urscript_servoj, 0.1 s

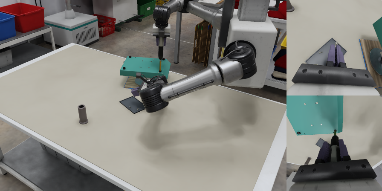R joints 99 45 -88 123 98 -100 -19, 420 -183 310, 2 -11 -99, -99 -13 0, 28. L joints 70 22 -108 108 0 -76 -72, 533 13 84, 86 -14 -49, -11 -99 9, 2. Torso joints 312. Base. Camera 228 1299 899, 17 -83 -53, -98 -19 -1
servoj([1.7335, 0.7806, -1.5404, 2.1507, 1.7091, -1.7385, -0.3294]) # right
rq_move(179) # right
servoj([1.2195, 0.3814, -1.8828, 1.8848, -0.0006, -1.3320, -1.2528]) # left
rq_move(248) # left
set_torso([0.312])
set_base([0.000, 0.000, 0.0000])

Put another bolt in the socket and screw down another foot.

servoj([1.7282, 0.7805, -1.5443, 2.1521, 1.7016, -1.7341, -0.3277]) # right
rq_move(255) # right
servoj([1.1965, 0.4095, -1.9713, 1.8675, -0.3508, -1.2965, -1.1955]) # left
rq_move(240) # left
set_torso([0.311])
